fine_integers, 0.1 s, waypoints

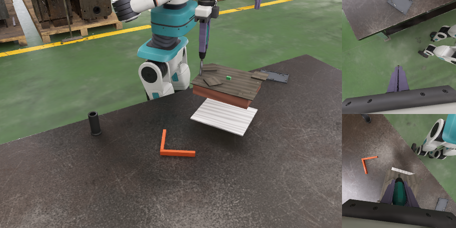R 337 -398 315, 0 0 -100, -4 100 0, 27. L 399 391 261, 0 1 -100, -76 -65 0, 2. Base. Camera 673 -1458 802, -33 73 -59, 91 41 0
33674,-39847,31494,700,-31406,59,2742,39863,39064,26132,-28445,13112,138,161,0,0,0

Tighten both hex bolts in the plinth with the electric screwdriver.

33686,-39996,31281,-2727,-31293,68,7,39901,39014,26139,-28444,13110,149,9,2,-1,-8
